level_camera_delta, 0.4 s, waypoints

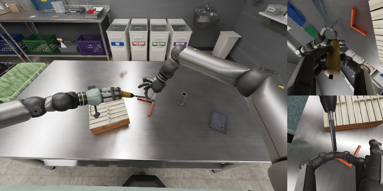R 16 521 439, -51 85 -15, -29 0 96, 0, tips 0 -9 129, 23 90 138, 0 5 131, -23 89 139. L -135 430 389, 82 32 47, -54 69 47, 31, tips 0 20 144, 23 -14 144, 0 -28 146, -23 -17 144. Base. Camera 690, 0 75 66, 100 0 0

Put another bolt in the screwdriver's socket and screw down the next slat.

R500500500500500500501t500503498i500500500m500495497r500500500 L508504503500500500485t500473487i500503499m500528489r500511495 B500500500
